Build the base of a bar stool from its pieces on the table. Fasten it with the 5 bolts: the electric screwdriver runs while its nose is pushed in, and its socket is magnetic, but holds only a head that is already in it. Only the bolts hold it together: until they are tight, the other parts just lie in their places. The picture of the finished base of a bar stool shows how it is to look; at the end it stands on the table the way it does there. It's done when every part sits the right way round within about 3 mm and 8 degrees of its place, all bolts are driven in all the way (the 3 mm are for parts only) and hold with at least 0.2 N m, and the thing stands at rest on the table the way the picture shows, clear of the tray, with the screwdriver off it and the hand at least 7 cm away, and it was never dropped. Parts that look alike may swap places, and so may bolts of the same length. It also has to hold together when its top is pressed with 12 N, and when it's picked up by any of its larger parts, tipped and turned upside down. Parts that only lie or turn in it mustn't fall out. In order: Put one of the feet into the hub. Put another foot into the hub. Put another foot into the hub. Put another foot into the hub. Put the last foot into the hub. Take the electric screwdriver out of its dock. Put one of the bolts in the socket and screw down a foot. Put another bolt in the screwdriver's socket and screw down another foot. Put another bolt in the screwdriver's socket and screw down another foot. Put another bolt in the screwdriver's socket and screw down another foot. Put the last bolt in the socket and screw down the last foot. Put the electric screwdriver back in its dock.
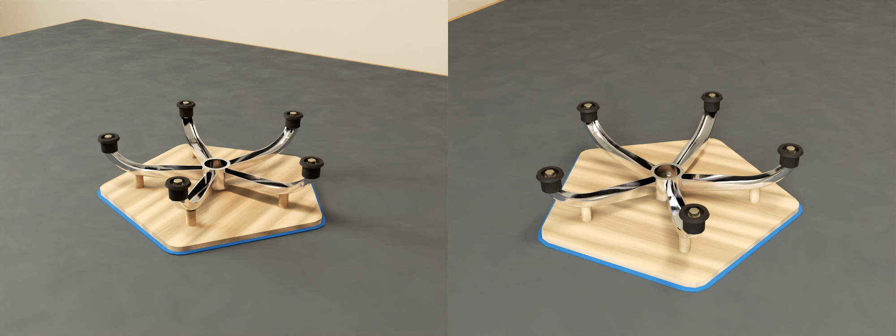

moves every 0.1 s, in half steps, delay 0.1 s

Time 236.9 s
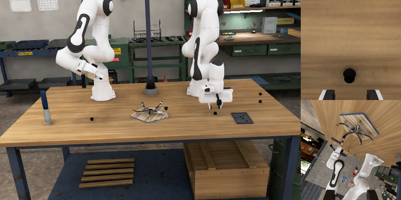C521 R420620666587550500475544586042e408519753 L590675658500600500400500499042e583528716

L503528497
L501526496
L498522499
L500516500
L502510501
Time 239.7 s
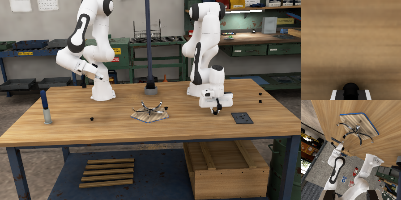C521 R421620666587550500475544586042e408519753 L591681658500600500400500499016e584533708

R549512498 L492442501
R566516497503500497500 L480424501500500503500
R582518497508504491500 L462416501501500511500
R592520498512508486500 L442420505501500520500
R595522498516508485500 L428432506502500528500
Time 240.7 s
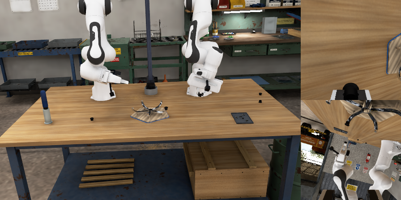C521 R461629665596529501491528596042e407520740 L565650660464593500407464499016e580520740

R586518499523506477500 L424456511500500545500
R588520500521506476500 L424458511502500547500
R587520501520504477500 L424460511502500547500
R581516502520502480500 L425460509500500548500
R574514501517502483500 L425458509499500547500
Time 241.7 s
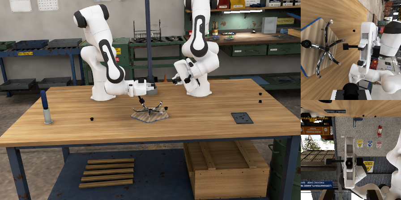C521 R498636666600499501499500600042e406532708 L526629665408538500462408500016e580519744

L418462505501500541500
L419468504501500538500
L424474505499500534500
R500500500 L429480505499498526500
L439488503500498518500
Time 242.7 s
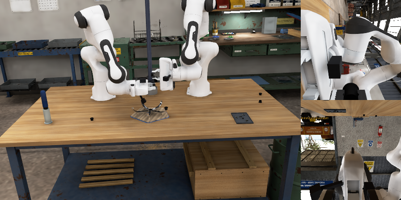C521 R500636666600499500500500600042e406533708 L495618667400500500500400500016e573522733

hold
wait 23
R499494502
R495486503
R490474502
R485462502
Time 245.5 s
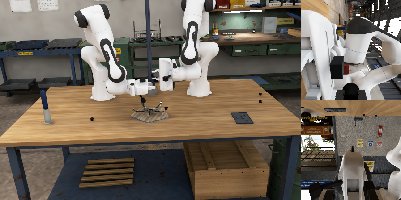C521 R499635666600499500500500600042e407531709 L495618667400500500500400500016e573522733

R485452502
R485448505
R489452504
R493462502
R500474500
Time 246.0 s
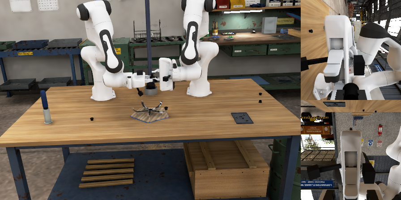C521 R495623667600500500500500600042e408524724 L495618667400500500500400500016e573522733

R502480501
R500486500
hold
hold
R500502500500498500460
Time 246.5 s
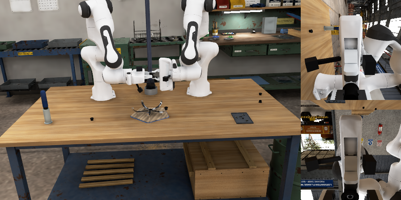C521 R495618667600500500500500600042e410522730 L495618667400500500500400500016e573522733

R500500500500498500460
R500500500500500500460
R500500500500500500472
R500500500500500500500
hold
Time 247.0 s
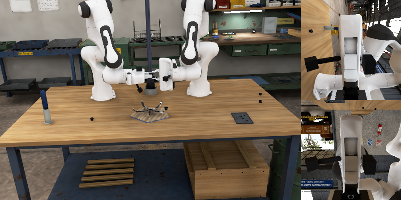C521 R495618667600500501499500600022e410522729 L495618667400500499500400500016e573522733

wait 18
L500500500500500500520
hold
hold
hold
hold
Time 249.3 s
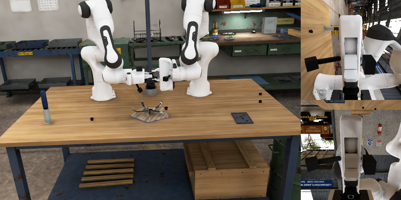C521 R495618667600500501499500600022e410522729 L495618667400500499500400500033e573522733

hold
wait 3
R492502501 L508500499
R479504500 L523500499
R467508498495500506500 L542500497
R466514497488500516500 L564502497500500500506
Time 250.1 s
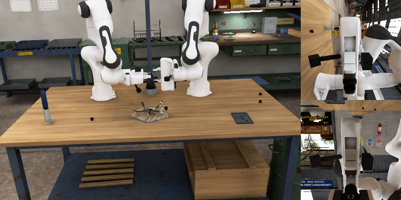C521 R492619667600500501499500600022e409522729 L498618667400500499500400500036e574522733

R464520495479498530500 L582508495500500494500
R463528494474496539500 L594514492499500489500
R464532495472494544500 L599518493500502484500
R470534498469492547500 L603522495500502482500
R474532499468488549500 L603526492500502479500
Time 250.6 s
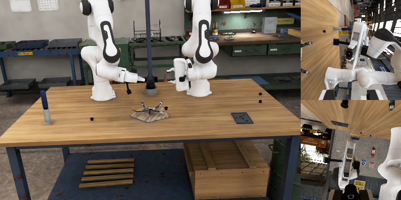C521 R483626666596529501492520598022e411520738 L521622666400508499492400500042e579520736

R474532499471486549500 L600528486500500479500
R474534499473484549500 L598532488500500476500
R476536497473482549500 L599532493500502476500
R476536495473478549500 L598532498500502473500
R477534493476476548500 L597532502501502472500
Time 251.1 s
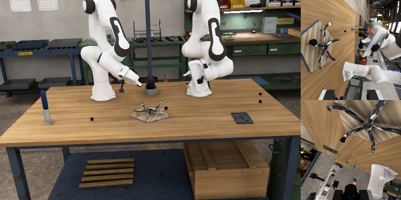C521 R476635665575566502466536587022e414520745 L547629664404528499472404500042e584520738

R478532494479476548500 L597532508501500472500
R480530496481474549500 L596532512501500472500
R480532496482472548500 L594530514499500470500
R477536493485470548500 L594530511499502470500
R477538496487470545500 L591528511499502470500
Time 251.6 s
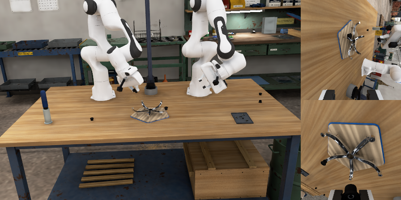C521 R469643663540592502432528568022e415520742 L572637667414551499449414500042e588520740

R480536496490472542500 L590526512501500472500
R483536498492474536500 L586524514501500472500
R486540498495476533500 L587526515499500470500
R490544499498480527500 L587528515501502469500
R492548501498488517500 L592528517501500469500
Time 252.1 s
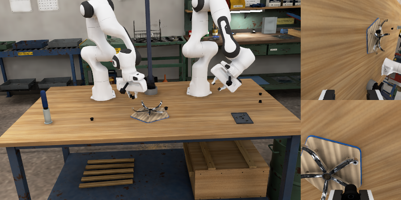C521 R464653662505600501412504548022e412522731 L595644671430571499429430500042e590520742

R493546499499494507500 L595528519501500469500
R496534499 L598528522499500467500
R498520499 L597528523501502469500
L598528525501500469500
L598528525499500470500
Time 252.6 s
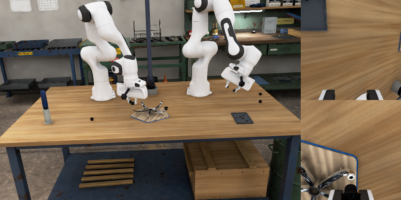C521 R463662662500600500410500544022e410526719 L619651676451587500413451500042e593520742

L595526525499500470500
L591526527501500472500
L589530532501500472500
L590532537501500472500
L592530541500500473500
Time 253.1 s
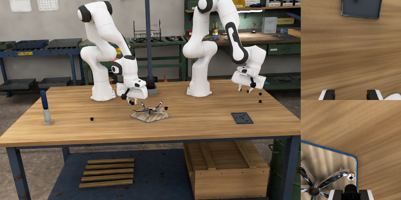C521 R463662662500600500410500544022e410526719 L643658684474596500404474499042e597521737

L591530542500500476500e520514462
L592532544500500476500
L586534541500500479500
R500500500 L578532539500500482500
L563534531502500486500
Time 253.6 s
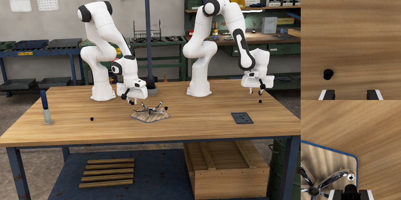C521 R463662662500600500410500544022e410526719 L666666695493600499400493499042e603526728

L548534521501500487500
L532534515
L517528507
L507522504
hold
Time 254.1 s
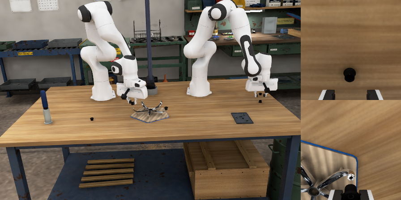C521 R463662662500600500410500544022e410526719 L675674700499600500400499500042e610532720

hold
hold
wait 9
R500510500
R498522499
R500526500
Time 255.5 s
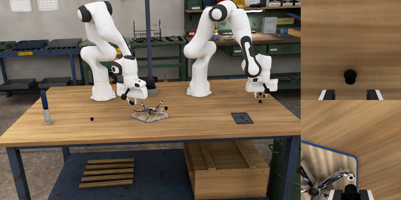C521 R463662662500600500410500544022e410527718 L676675700500600500400500499042e611533719

R502520501
R502514501
R498512499
R500510500
R500508500
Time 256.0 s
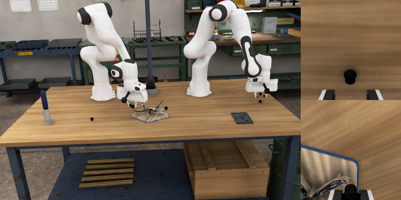C521 R463667662500600500410500544022e411529714 L675675700500600500400500500042e611533719

R500506500
hold
hold
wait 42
R500502500 L500502500
R500504500 L501510496
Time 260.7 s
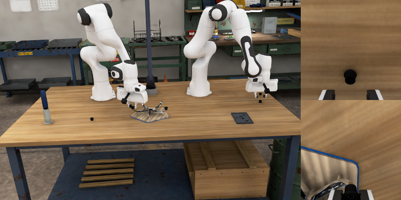C521 R463669662500600500410500544022e411530712 L675675700500600500400500499042e611533719

R502506501 L501520493
L500526494
R502502501500500500516 L498524499
L500518500
L500512497
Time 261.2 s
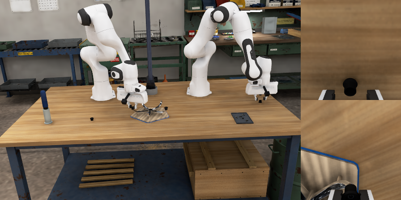C521 R463669662500600500410500544022e411530712 L675680699499600500400499499042e614536716

hold
L500502500
L500500500500500500460
L500500500500500500460
L500500500500500500462
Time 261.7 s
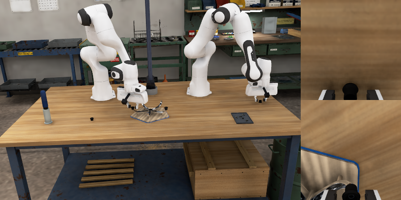C521 R463670662500600500410500544038e411530712 L676681699500600500400500499038e616537715

hold
hold
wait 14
R500490500 L501490498
R500478500500500500504 L500476497
R504458501 L495456496
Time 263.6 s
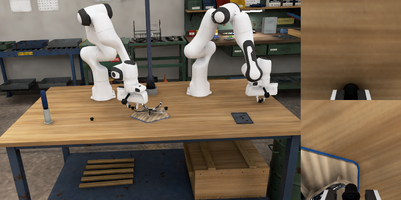C521 R463669662500600500410500544038e411530712 L676681699499600500400499499016e615537715

R512442505501502496500 L487440499
R520438504502510483500 L467424495500500503500
R524450503504522469500 L444420491502500507500
R527462500506530460500e485488527 L422434485501500511500
R527466500506532457500 L408456483501500517500
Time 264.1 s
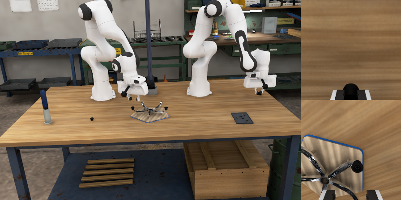C521 R467656663512599501414510551042e410524725 L669664697498600500400498499016e603526728

R527472502510532455500e466498499 L401468482500500521500
R530476508513530455500 L398470483500500524500
R532476506515530452500e416518456 L398472483500502524500
R533474505518528452500 L398474480502502525500
R531476504521526452500 L399474478500500527500
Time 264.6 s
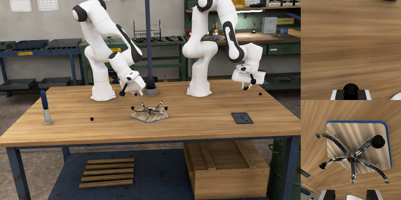C521 R475648664551586500441534574042e398525722 L644655693481598500402481499016e595520748

R531480504524524452500 L399472475499500528500
R531482504527524451500 L399472478498500530500
R531484504529522451500 L401472482499500531500
R531484504529518451500 L401474485499500531500
R533484502529514451500 L400476484499500531500
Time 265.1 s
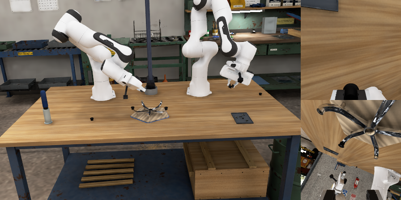C521 R483642665582557500476534591042e364549702 L618648687458591500409458499016e592519759

R534482503531512453500 L398476483499500531500
R536480505532510454500 L401472482501500533500
R534482506530508457500 L403472484499500534500
R533486505526506461500 L403472484498500533500
R530490505522502469500e498576493 L401474485498500533500
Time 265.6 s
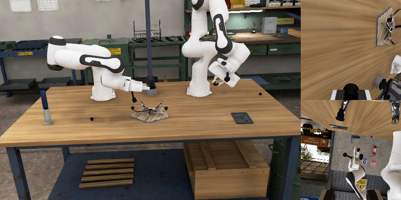C521 R491637665598518501497513599042e347589694 L592642683435576500424435499016e592519762

R530492502517500475500e509536489 L400474487501500533500
R527494500510500485500e515514486 L403472487501498533500
R523498499e516506485 L407470482499498531500
R514500499501500498500e512498489 L408468478499500531500
R506500500 L406468476499500531500
